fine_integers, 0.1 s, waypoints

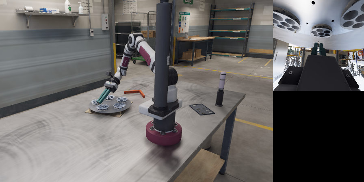R 426 33 80, 0 81 -59, -100 0 0, 6. Camera -425 704 510, 61 -72 -33, -77 -64 -1
42572,3343,7969,-16627,16572,8418,602

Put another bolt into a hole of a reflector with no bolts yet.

42629,3559,7167,-16533,16616,8414,341
